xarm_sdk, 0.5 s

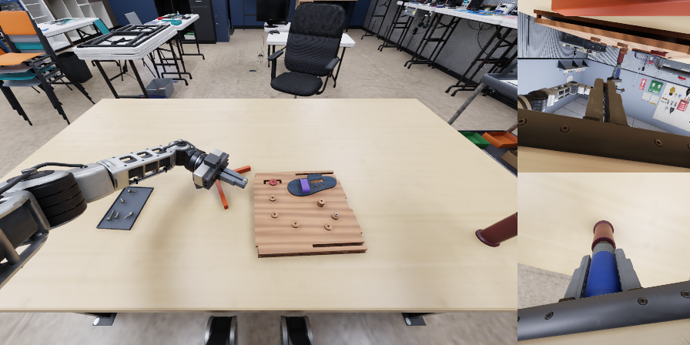R 328 -613 905, 0 0 -100, 50 -86 1, 31. L 453 46 845, -38 -90 -18, 92 -39 0, 4. Base. Head 0 47. Camera 120 0 1242, 68 0 -73, 0 -100 0
right.set_servo_cartesian([328.4, -612.7, 905.4, 179.7, 0.0, 30.2])
right.set_gripper_position(243)
left.set_servo_cartesian([453.0, 45.8, 845.3, -179.7, 79.4, 67.3])
left.set_gripper_position(30)
base.move(0.0, 0.0, 0.0)
head.move(0.0, 46.9)

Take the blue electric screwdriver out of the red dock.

right.set_servo_cartesian([329.1, -611.1, 950.7, 180.0, 0.1, 30.2])
right.set_gripper_position(166)
left.set_servo_cartesian([452.7, 46.0, 845.5, -179.8, 79.4, 67.2])
left.set_gripper_position(0)
base.move(-0.2, 0.0, 0.0)
